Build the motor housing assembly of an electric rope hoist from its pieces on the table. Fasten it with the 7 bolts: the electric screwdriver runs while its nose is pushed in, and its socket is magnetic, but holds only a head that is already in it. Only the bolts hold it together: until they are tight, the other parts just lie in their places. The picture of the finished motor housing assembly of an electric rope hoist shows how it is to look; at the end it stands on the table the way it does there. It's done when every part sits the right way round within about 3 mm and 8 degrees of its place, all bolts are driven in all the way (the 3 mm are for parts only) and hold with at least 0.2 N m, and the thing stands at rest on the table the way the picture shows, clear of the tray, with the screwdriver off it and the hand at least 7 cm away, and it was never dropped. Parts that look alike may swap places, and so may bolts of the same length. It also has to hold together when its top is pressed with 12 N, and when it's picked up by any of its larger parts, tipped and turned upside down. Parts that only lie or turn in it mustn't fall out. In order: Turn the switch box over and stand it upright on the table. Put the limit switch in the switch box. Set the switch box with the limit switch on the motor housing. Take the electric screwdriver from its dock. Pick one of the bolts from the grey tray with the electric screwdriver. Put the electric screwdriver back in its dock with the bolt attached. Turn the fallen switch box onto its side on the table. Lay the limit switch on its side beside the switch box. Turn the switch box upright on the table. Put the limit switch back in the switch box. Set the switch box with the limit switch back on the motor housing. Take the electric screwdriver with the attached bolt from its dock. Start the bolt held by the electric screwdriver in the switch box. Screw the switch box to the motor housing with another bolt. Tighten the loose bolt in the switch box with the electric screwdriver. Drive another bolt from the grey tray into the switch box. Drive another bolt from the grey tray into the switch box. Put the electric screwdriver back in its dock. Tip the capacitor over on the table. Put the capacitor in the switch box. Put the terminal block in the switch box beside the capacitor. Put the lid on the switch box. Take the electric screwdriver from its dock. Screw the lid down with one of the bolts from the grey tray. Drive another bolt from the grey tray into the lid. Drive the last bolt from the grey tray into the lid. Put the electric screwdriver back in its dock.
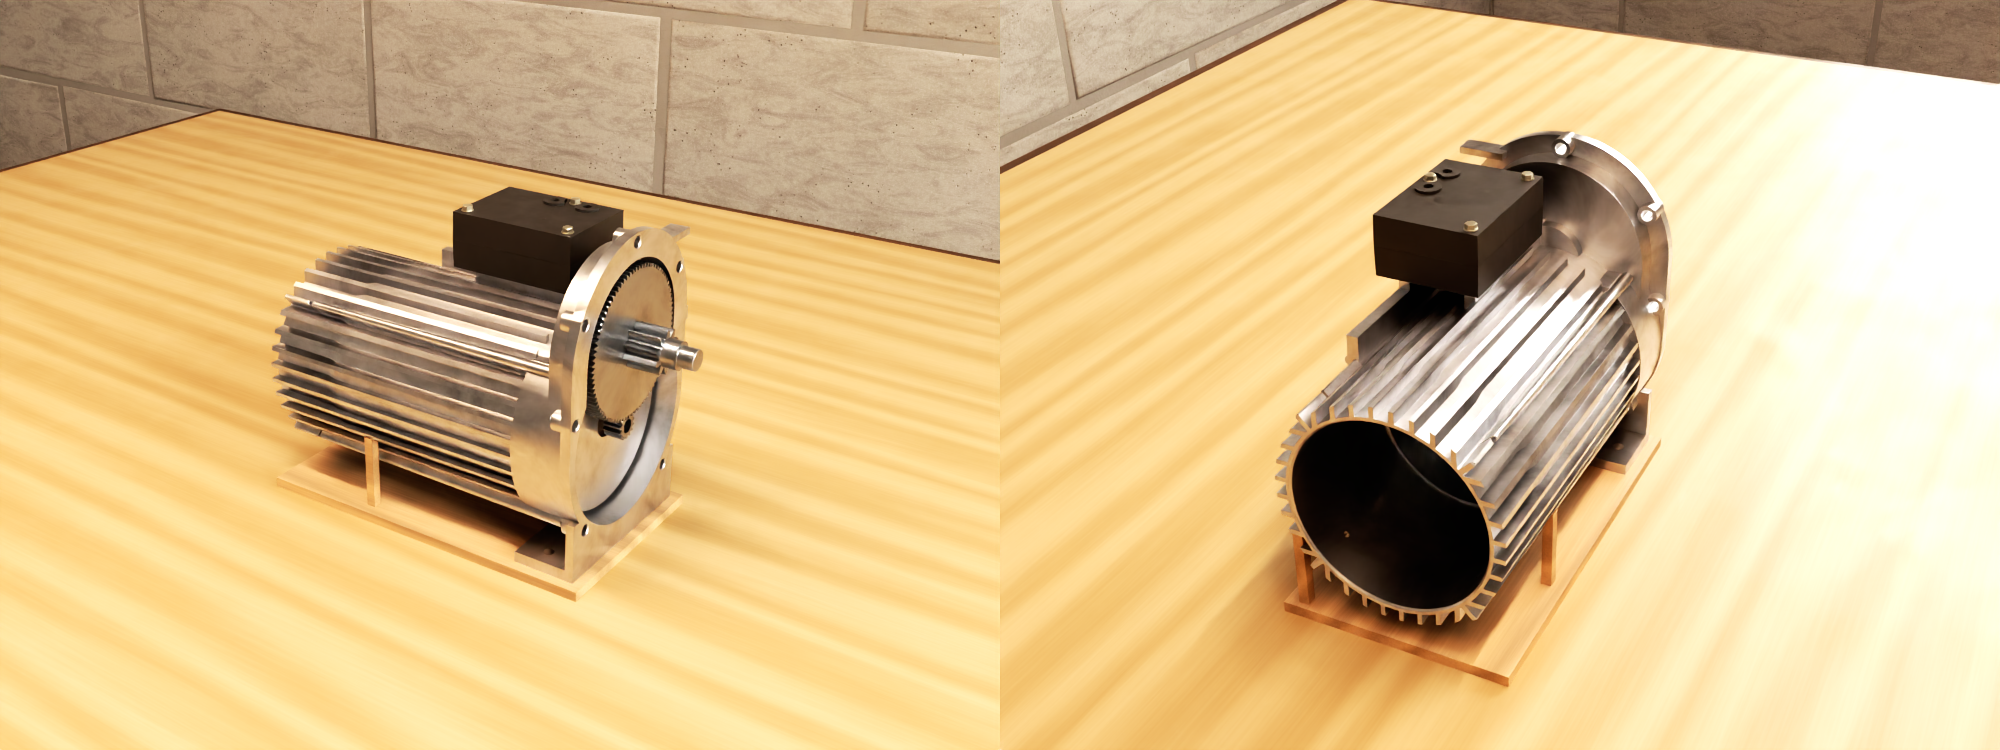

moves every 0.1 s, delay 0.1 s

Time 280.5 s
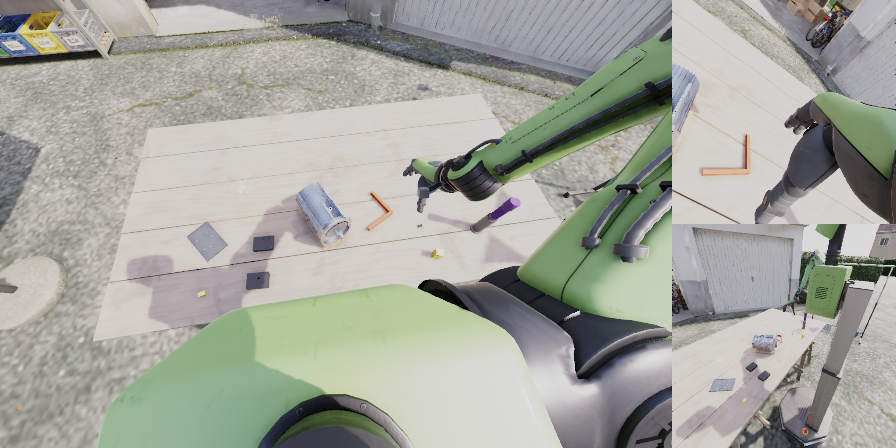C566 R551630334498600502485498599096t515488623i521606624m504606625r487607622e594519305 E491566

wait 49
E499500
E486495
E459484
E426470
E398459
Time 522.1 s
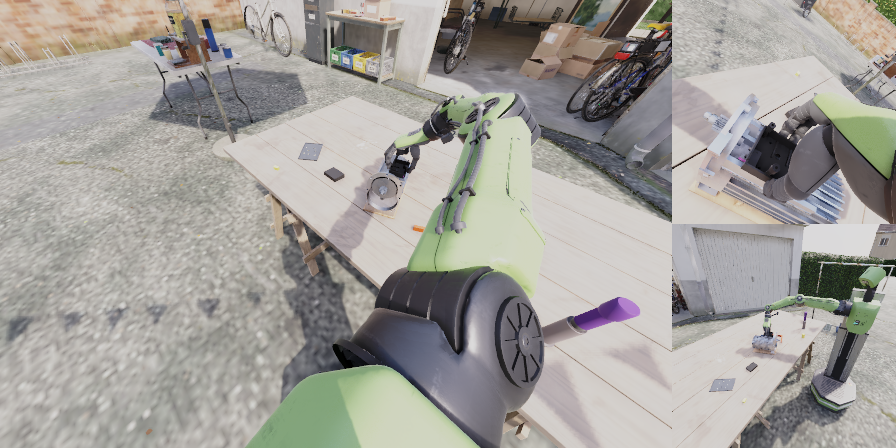C550 R553616410494600497409496540053t516513625i524580625m507580625r490543556e565547339 E452550

R500500499
hold
hold
hold
R500499500
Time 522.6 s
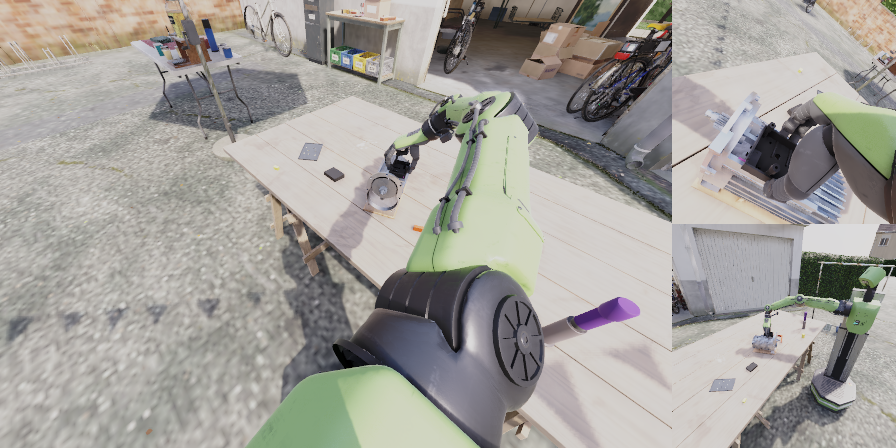C550 R553617410496600496409498540053t516513625i524580625m507580625r490543556e565547340 E452550

R500496500m499497500
R499492500500499501500
R499493499
hold
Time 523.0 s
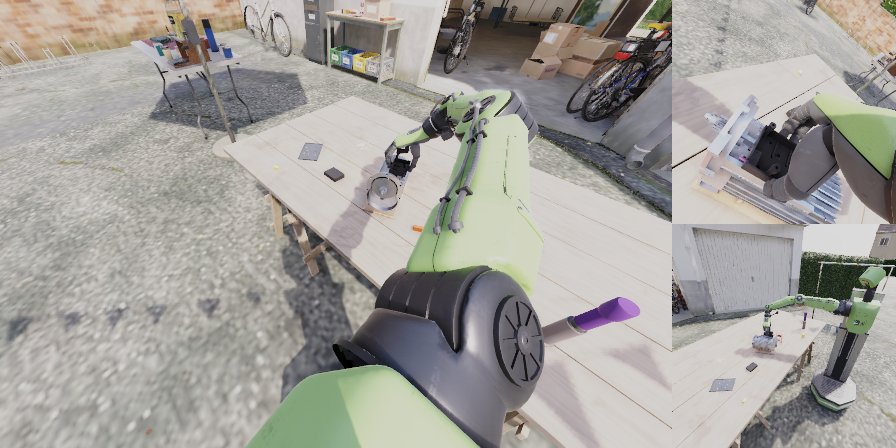C550 R553615410495600496408497540053t516513625i524580625m506580625r490543556e565547340 E452550

R500499500
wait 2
R500500499499500500500t500508499
R500503499
R499507500500500500500
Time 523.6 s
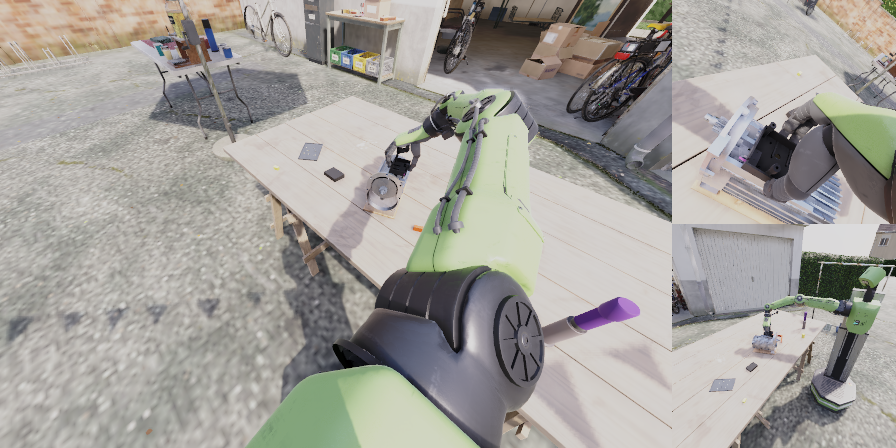C550 R553614410495600495408497540053t516513625i524580625m506580625r490543556e564547340 E452550

R499506500
R500502500
hold
hold
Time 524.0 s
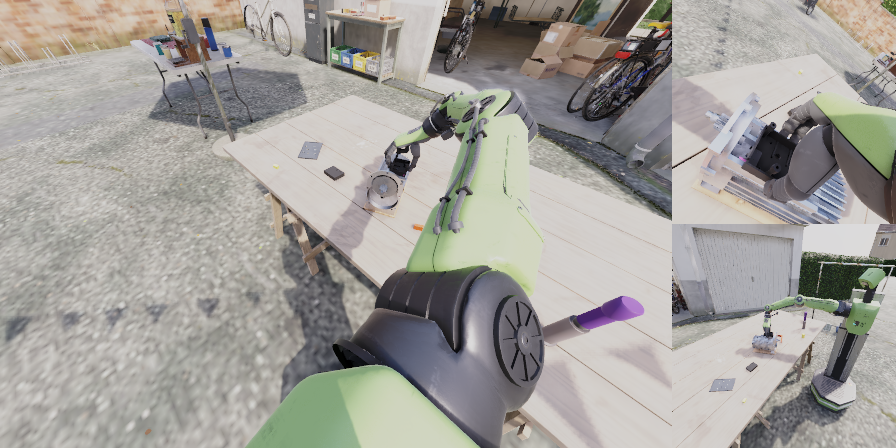C550 R553615410495600495408497540053t516513624i524580625m506580625r490543556e564547340 E452550

hold
Rm501496499
hold
R500501500t500508500
R500504500500500500500
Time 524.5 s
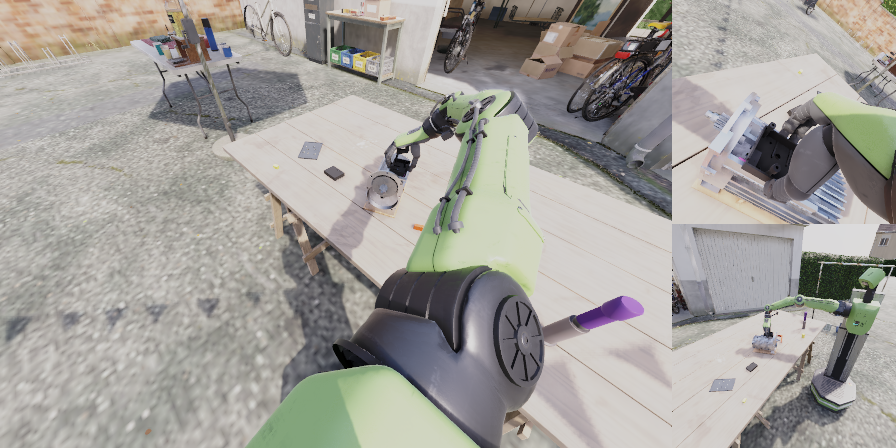C550 R553615410495600495408497540053t516513624i524580625m507580625r490543556e565547340 E452550

R500504501501501499500
hold
R499500499500500500500
hold
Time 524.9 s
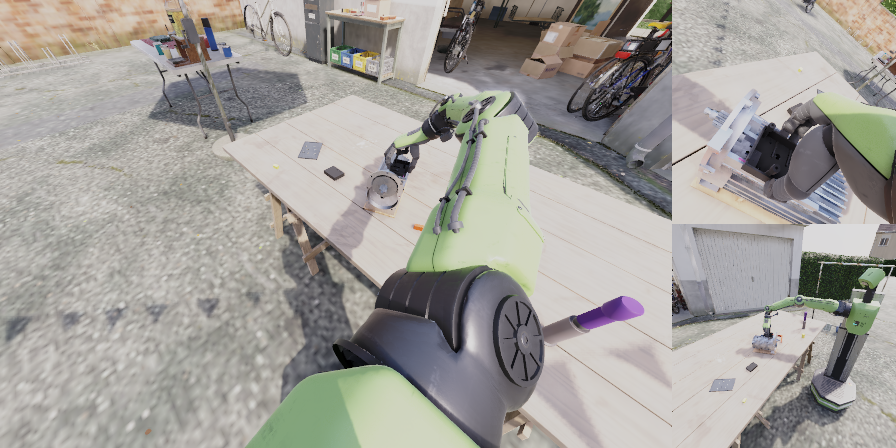C550 R553616410496600496409498541053t515513625i524580625m507580625r490543556e565547339 E452550

hold
hold
hold
R500500500m499497500
R500502500
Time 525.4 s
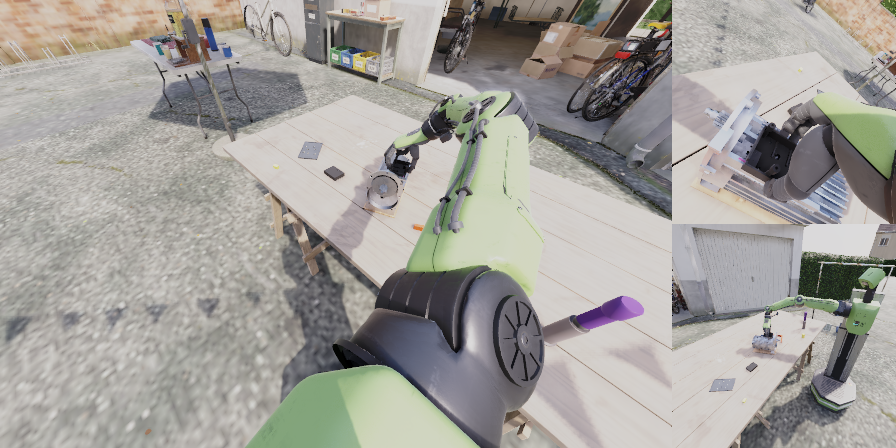C550 R553616410496600496409498541053t515513625i524580625m507580625r490543556e565547340 E452550

R500503500500500500500
Rm500496499
R499500500t500507499i500495500m500495499
Rt500507499
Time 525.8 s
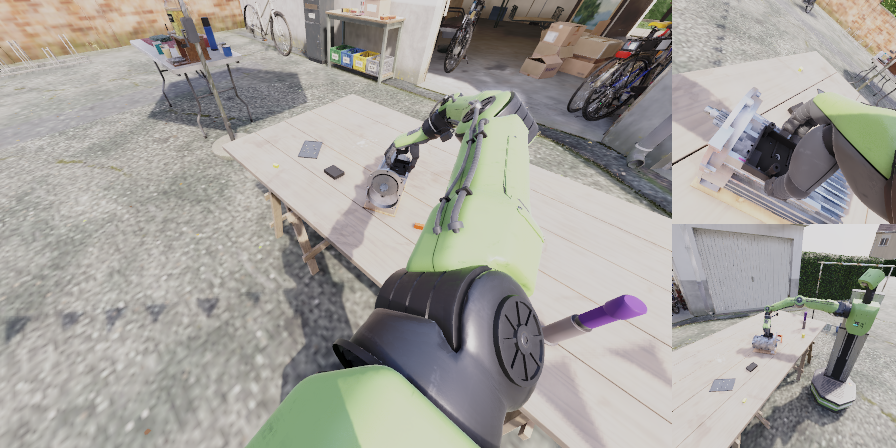C550 R553616410496600496409498541049t515515625i523579625m506579625r490543556e565547340 E452550

Rm500495499
Rt500508499i500495499m500495499
hold
hold
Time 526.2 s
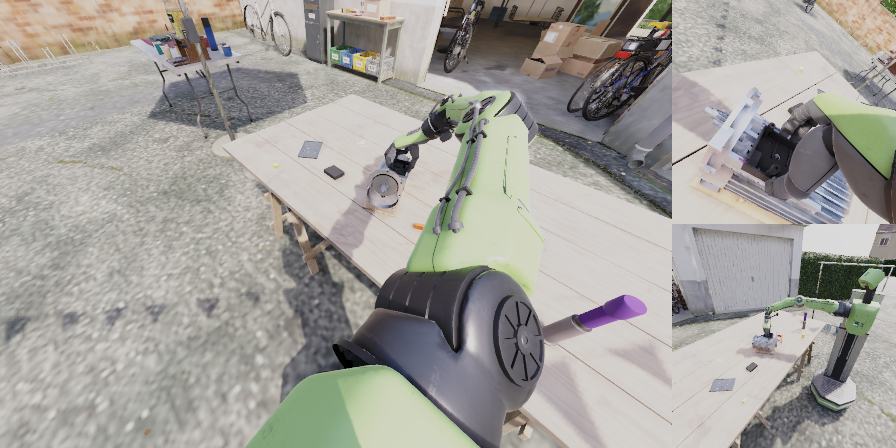C550 R553616410496600496409498541047t515516624i524577625m506578625r490543556e565547340 E452550

hold
R500500499t501508499
hold
hold
R500499499
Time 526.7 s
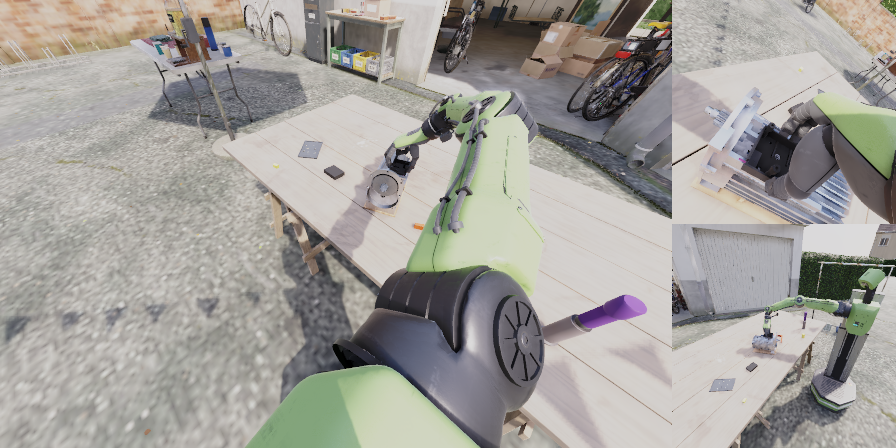C550 R553616410496600496409498540046t515516624i524577625m506577625r490543556e565547340 E452550

hold
hold
Ri499496500
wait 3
Rm500497500
hold
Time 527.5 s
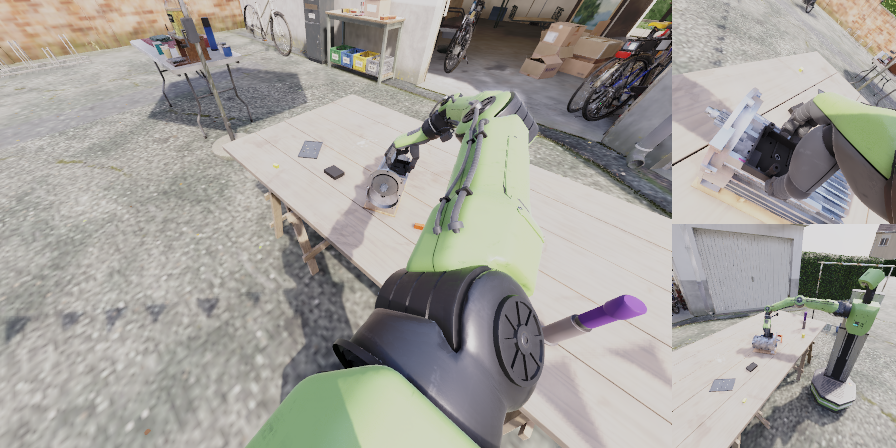C550 R553616410496600496409498540046t515516624i523577625m506577625r490543556e565547340 E452550

hold
Rr500500501
Rt500507499i500497499
Rr500499501
Rt500506500
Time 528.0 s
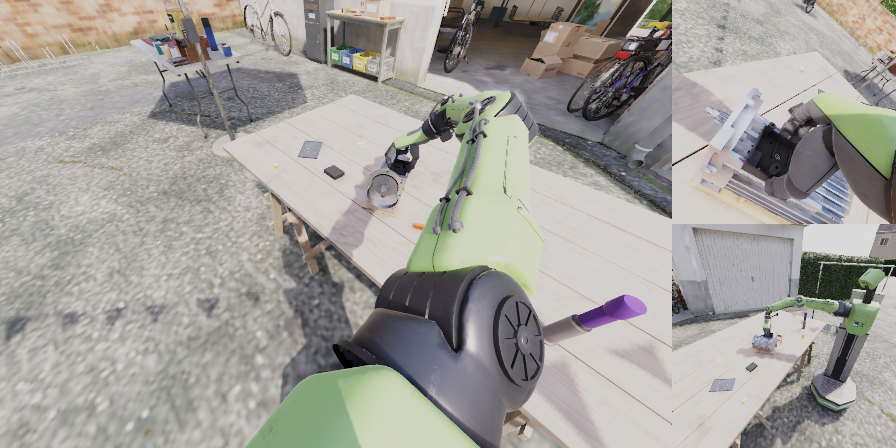C550 R553616410496600496409498540046t515516624i524577625m506577625r490543557e565547340 E452550

Rt501507499i500496500
Rt501508499
hold
hold
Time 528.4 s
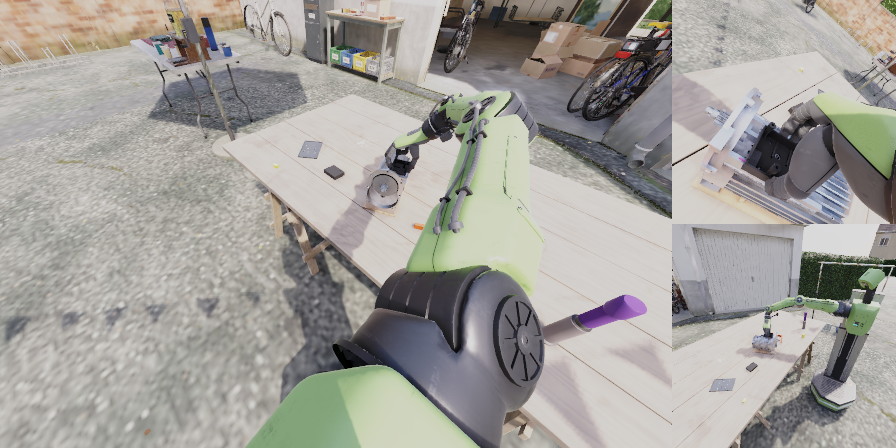C550 R553616410496600496409498540046t516516624i524577625m506577625r490542557e565547340 E452550

Rt500507499
hold
Rt500506499
Rt500506500i499497500
Rt500504500i499498500m500498500
Rt500501500i500499500m500499500
Rt500499500i501501500m500501500
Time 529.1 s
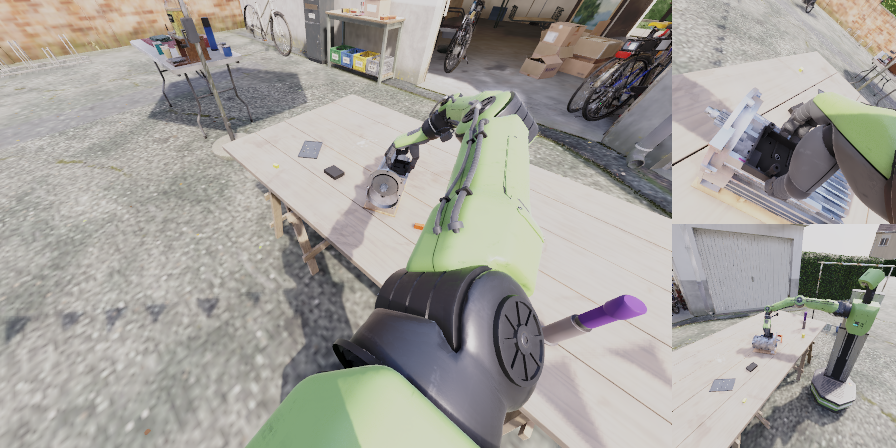C550 R553616410496600496409498540047t515515624i523577626m506577626r490542557e565547340 E452550

Rt500498500i501502500m500503500
Rt500498500i500503500m500503500
Rm500502500
Ri500502500r500499504
Ri500501500r500499505
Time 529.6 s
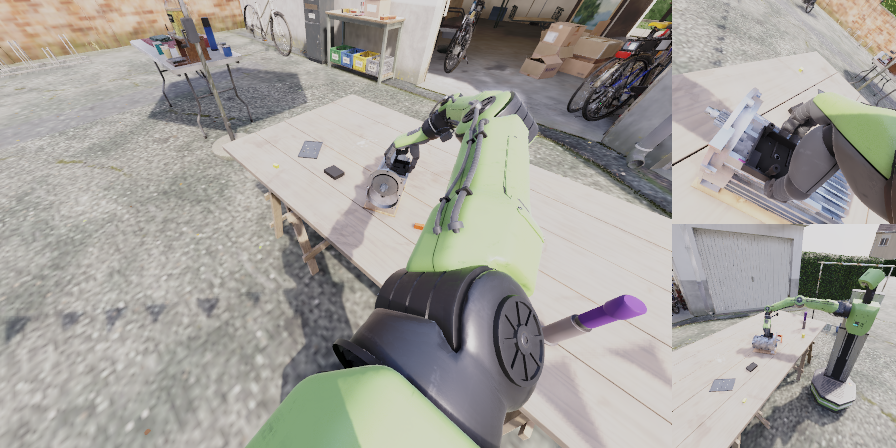C550 R553616410496600496409498540052t515513624i524580626m506580626r490542557e565547340 E452550

Rr500499506
Rr500499505
hold
hold
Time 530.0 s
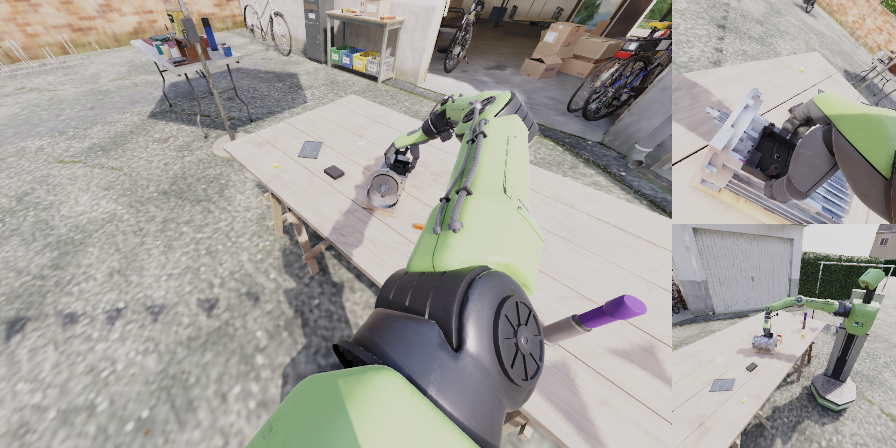C550 R553616410496600496409498540053t515513624i524581626m506581626r490540564e565547340 E452550

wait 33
Rt500492500i500508500m500508500
hold
hold
hold
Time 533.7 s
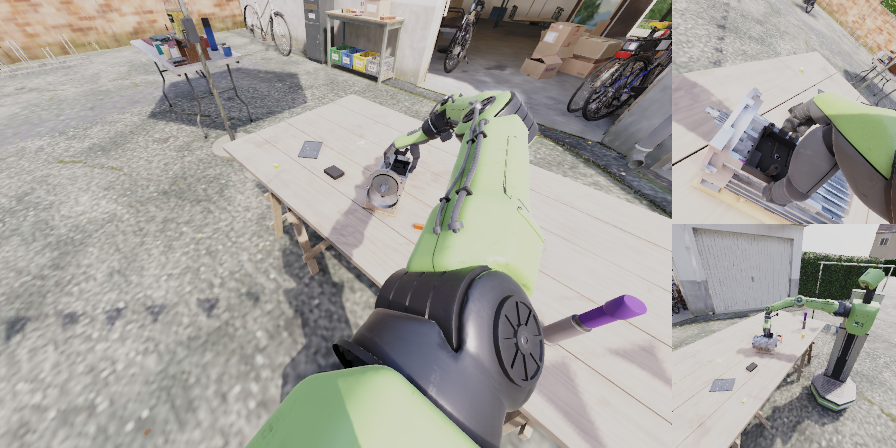C550 R553616410496600496409498540065t515507625i524587626m506587626r490540566e565547340 E452550

hold
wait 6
R499498500500500500500
R499495500
R500492500499499500500
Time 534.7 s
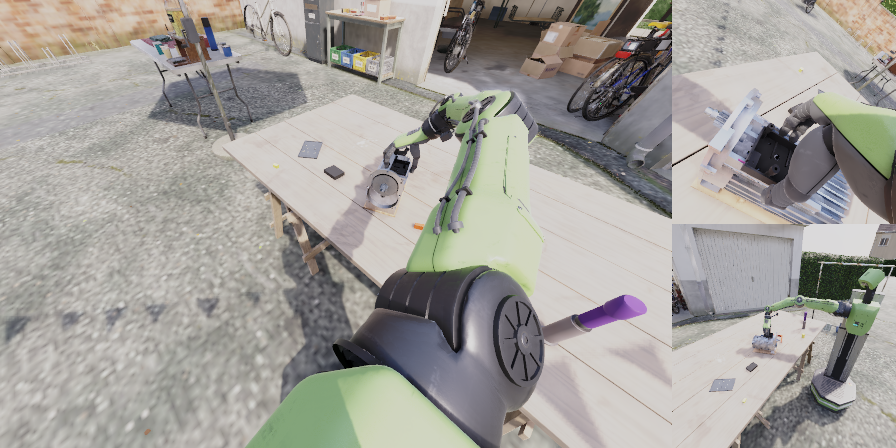C550 R553615410496600496409498540069t515505624i524589626m506588626r490540566e565547340 E452550

R500488499
R501484502
R503480506501501500500
R506478513504502498500
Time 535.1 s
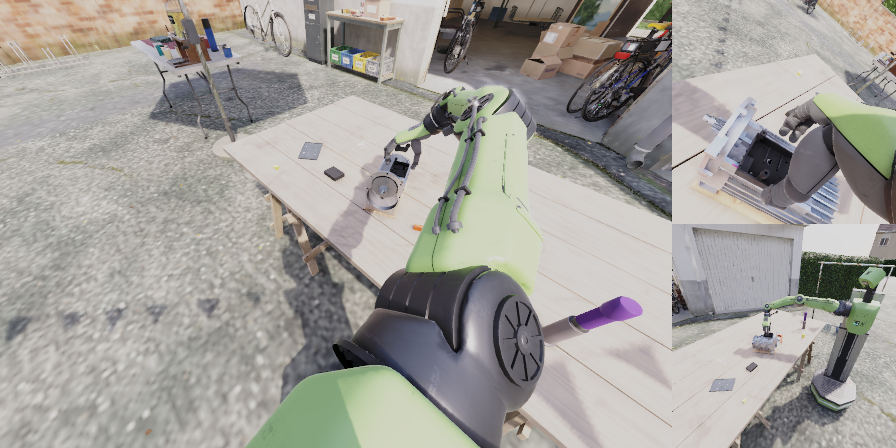C550 R554611411496600495408498540069t515505624i524589626m506588626r490540566e564546340 E452550

R508475521507504496500
R506482517506504497500
R502492507503502499500
hold
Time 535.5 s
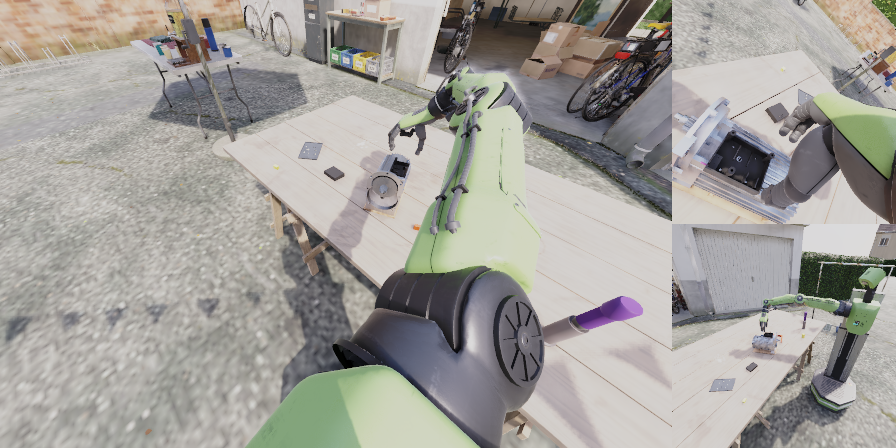C550 R556603418500600503410498544069t515505624i524589626m506588626r490540566e561544341 E452550

hold
hold
hold
hold
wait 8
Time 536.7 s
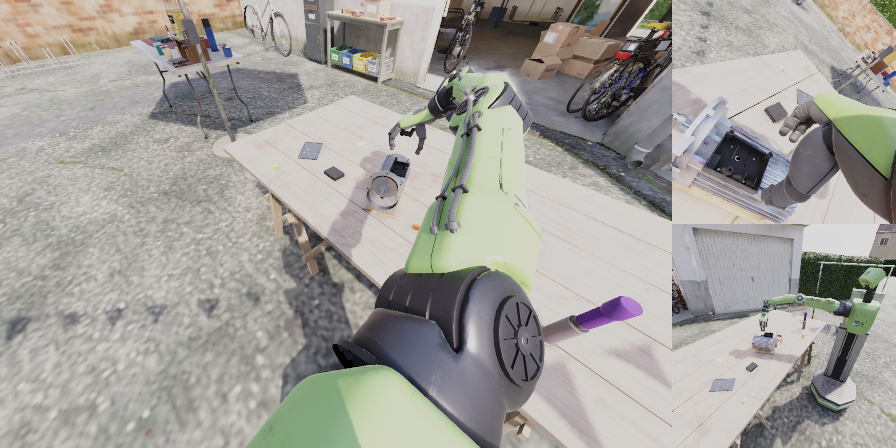C550 R556603418499600504410498544069t515505624i524589626m506588626r490540566e561544341 E452550

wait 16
Rt500499500i499502500m500501500r500500501
Rt500494500i499507500m499505500r500499510
Rt500488500i498513500m499511500r499504532
Rt500486499i498512499m498514500r497536552
Rt500490498i498508498m498512499r496562542
Ri499503499r498552520
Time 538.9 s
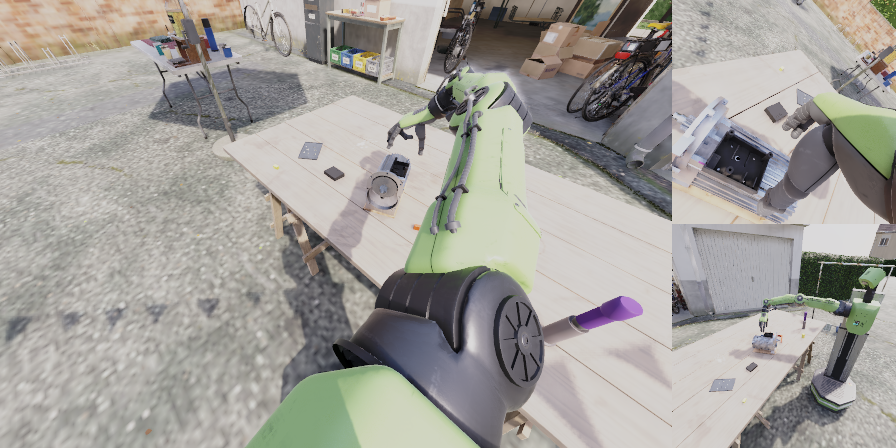C550 R556603418499600504410498544093t515493624i522603625m505599626r488547603e561544341 E452550

Rm500503500r502528502
Rr501513498
hold
hold
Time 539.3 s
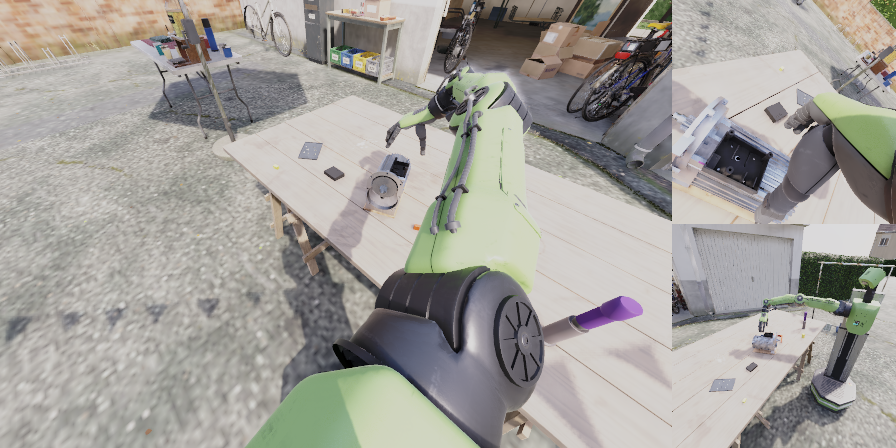C550 R556603418499600504410498544096t515488623i521605624m504607625r488602623e561544341 E452550

R503500499 B496500494
R511500498500501500500 B488500483
R525499494500503500500 B478501469
R537499490500505501500 B470501457
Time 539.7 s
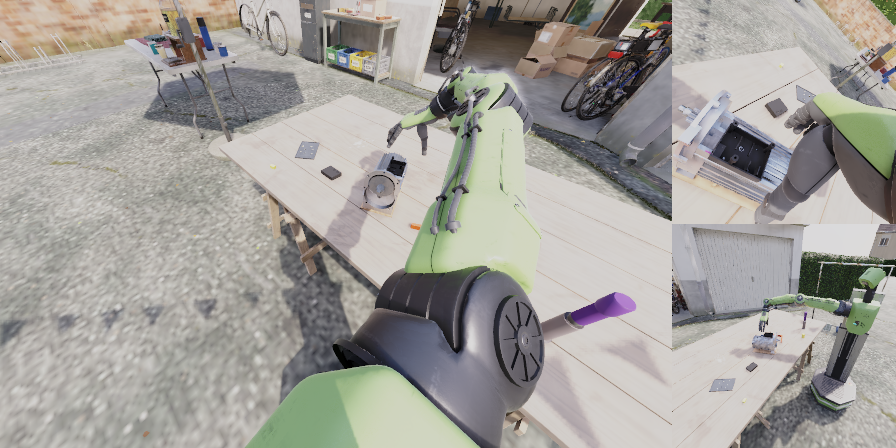C550 R559603417500600504411498545096t515488623i521605624m504607625r487607622e563544340 E452550

R540499488500506501500 B463502448
R533499489500505500500 B457502439
R528499489500504500500 B452503433
R523498490500503500500 B449503428
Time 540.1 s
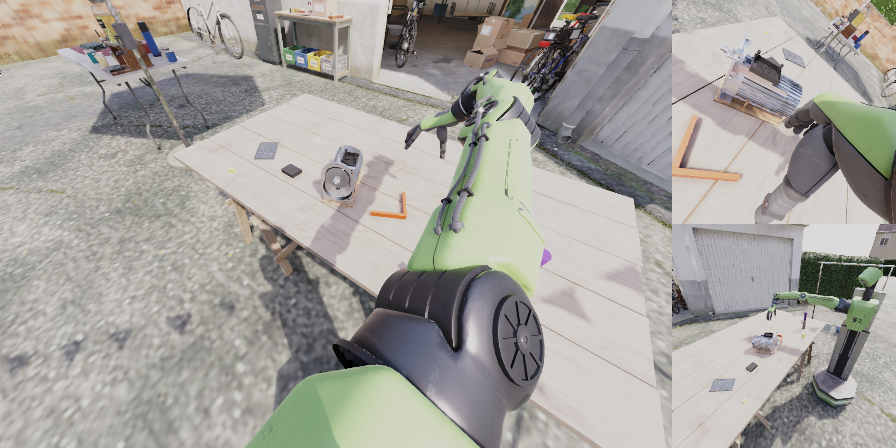C550 R573603414500600503415498552096t515488623i521605624m504607625r487607622e567549338 E452550

R519499492500502500500 B448504426
R511499495500502499500e503503498 B449504427
R502499498500501499500 B450503431
R492498502500499500500 B454503437
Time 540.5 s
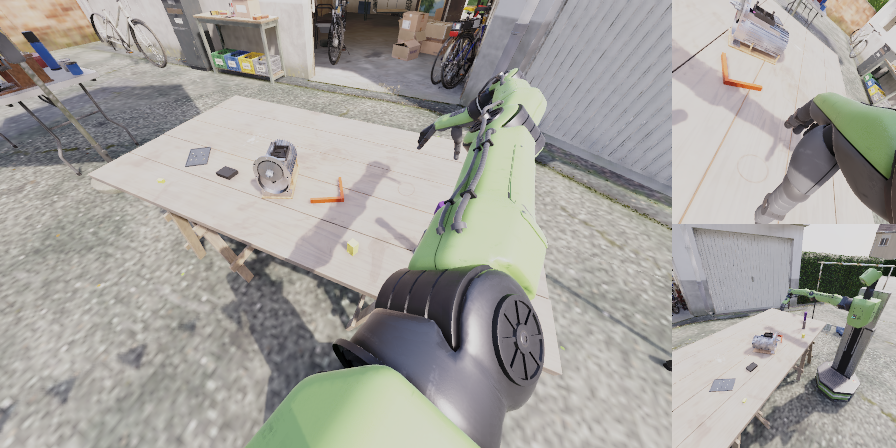C550 R581602411500600503417498555096t515488623i521605624m504606625r487607622e568551337 E452550

R486500504500498500500 B460502443
R482499507500497500500 B467502453
R473500510500496499500 B474501464
R467500511500496499500 B483501476
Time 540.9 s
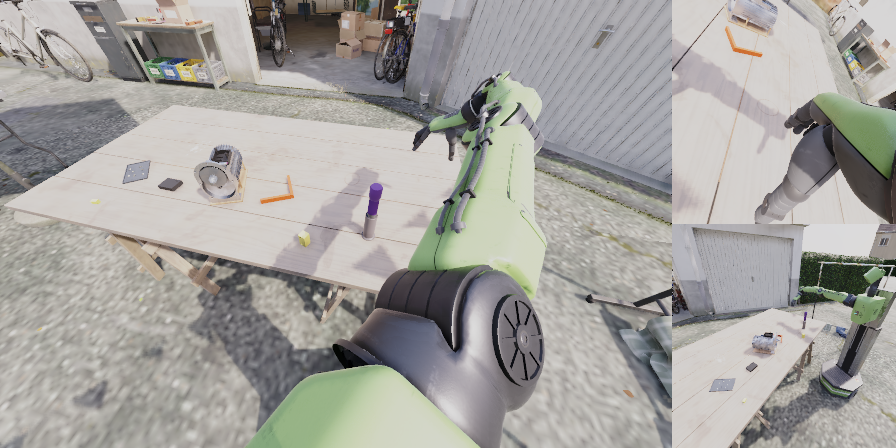C550 R576603412499600504415497553096t515488623i521605624m504606625r487607622e567550338 E452550

R462499511500495500500 B493501490
R461500510500495500500
R467501509500496499500
R481500504
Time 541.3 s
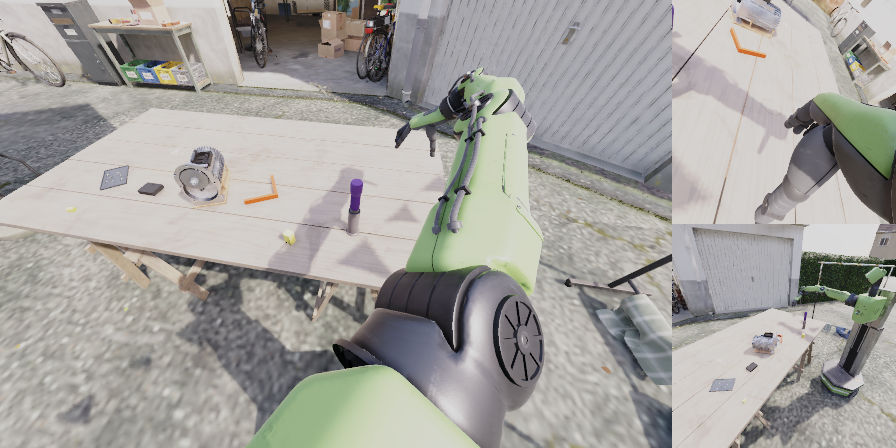C550 R562603417499600504412498547096t515488623i521605624m504606625r487607622e563546341 E452550

R494499500500499500500
hold
R499500500
hold
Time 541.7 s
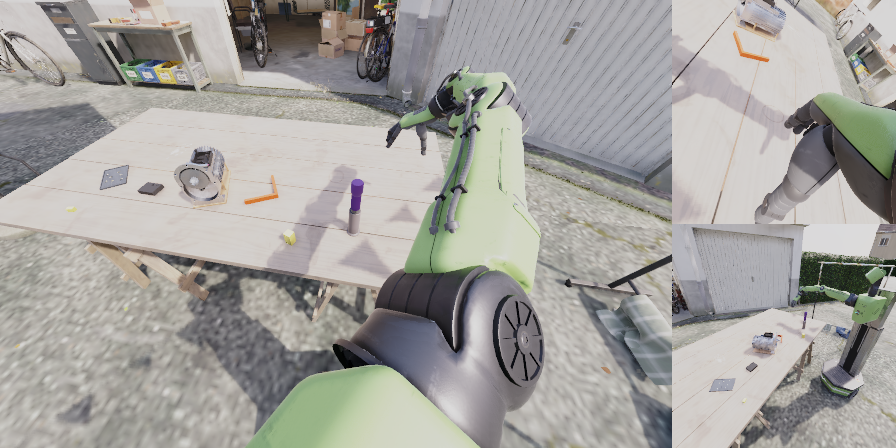C550 R557603418500600503411499545096t515488623i521605624m504606625r487607622e561544341 E452550

R499500500
R499499500
R500500500 B500500500
hold
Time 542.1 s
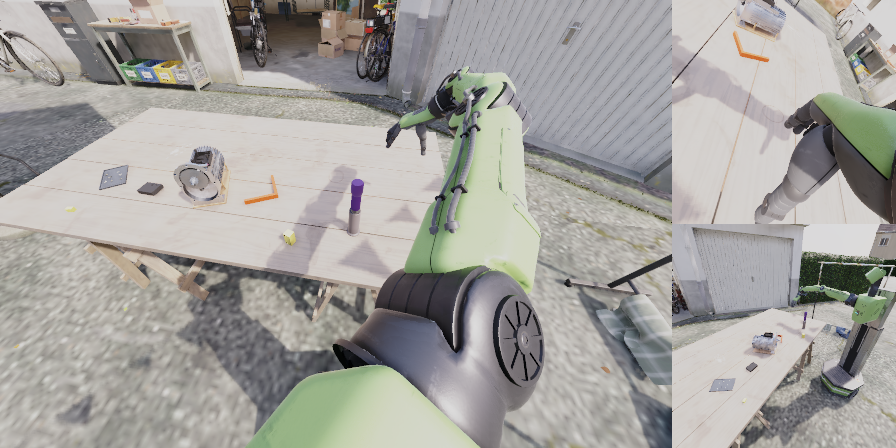C550 R556603418500600503411499545096t515488623i521605624m504606625r487607622e561544341 E452550

R501501499500499500500
R501503496501495500500
R501506492502491500500
R502509489503488501500
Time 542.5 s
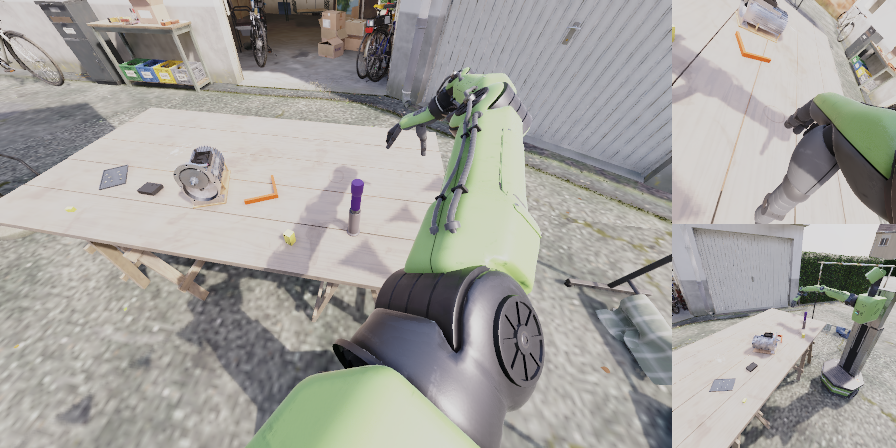C550 R557604417500600504409498542096t515488623i521605624m504606625r487607622e562544341 E452550

R503511486503485501500
R503512485504484501500
R502512485505484502500
R500512485505484503500
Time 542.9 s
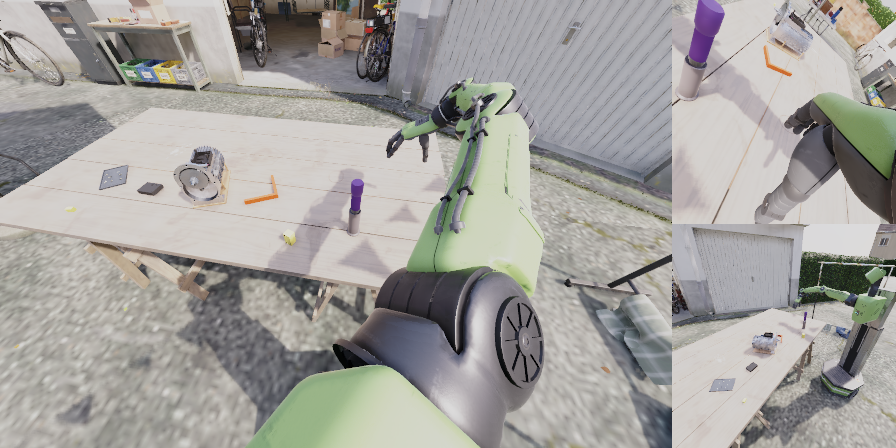C550 R558608412497600509402495521096t515488623i521605624m504606625r487607622e565546339 E452550

R499512485505484503500
R498512486506484503500
R498511487506485504500
R498509487506485504500
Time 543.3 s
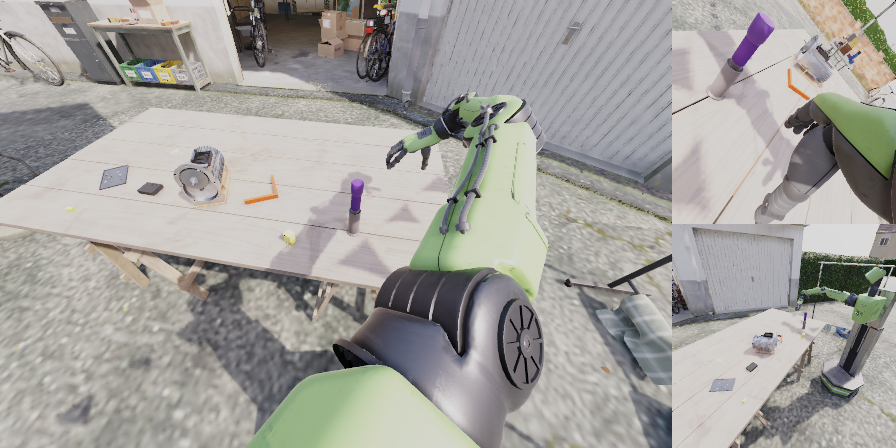C550 R558614406489598516401490496096t515488623i521605624m504606625r487607622e568549338 E452550

R498509486506485505500
R497509486507486505500
R496509487507486506500
R495508487508486506500
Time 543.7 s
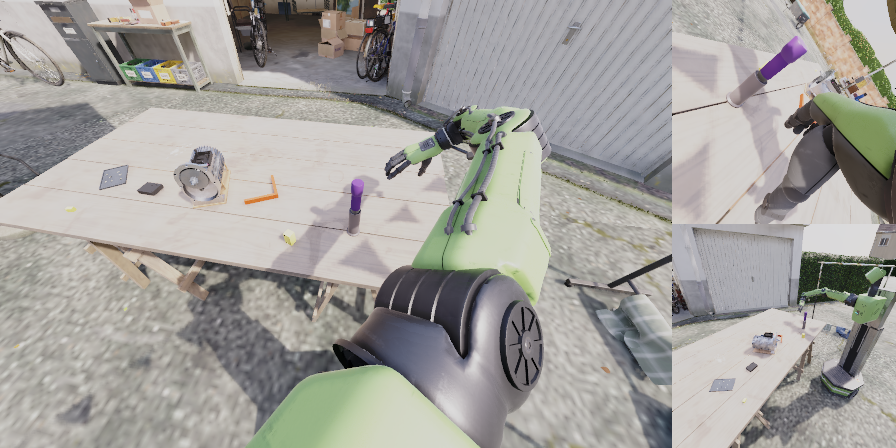C550 R557618401478595522405484473096t515488623i521605624m504606625r487607622e572552336 E452550

R495508487508487506500
R494506488508487506500
R494505488508487507500
R494505487509488508500
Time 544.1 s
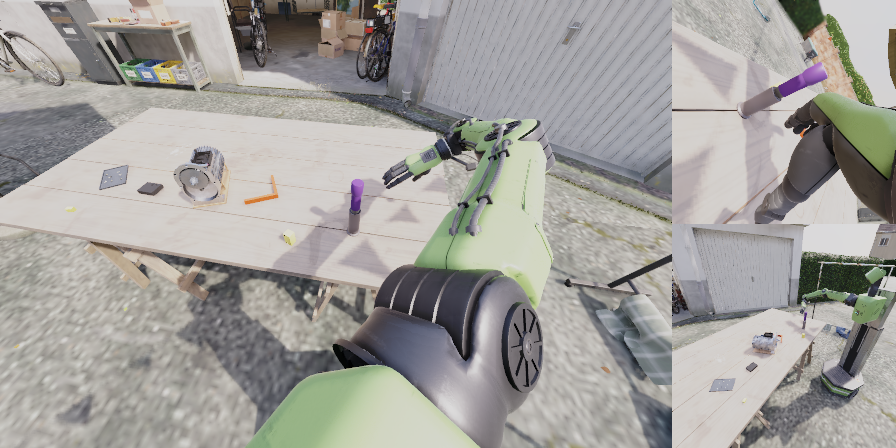C550 R554622396464589528415481452096t515488623i521605624m504606625r487607622e574555334 E452550

R494506488509488508500
R493505488509488508500
R492504488509489508500
R492504487509489508500
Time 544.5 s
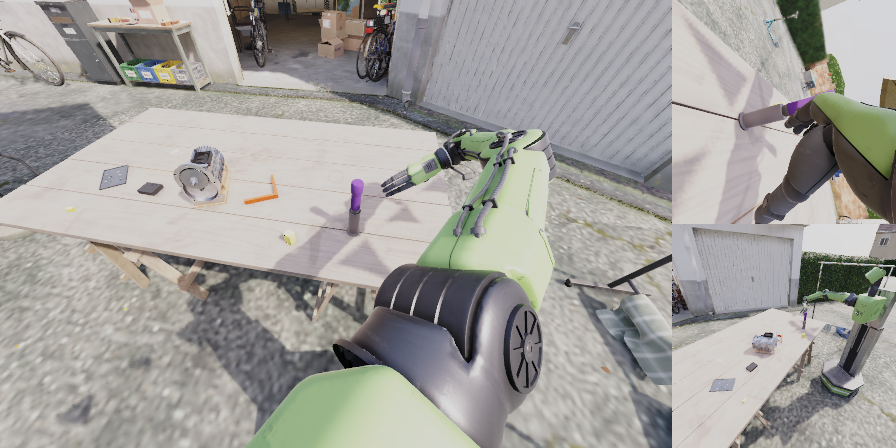C550 R551624391448579532428479434096t515488623i521605624m504606625r487607622e577558332 E452550

R493503487510489509500
R493502488510490509500
R493502488510491509500
R492501488510491510500
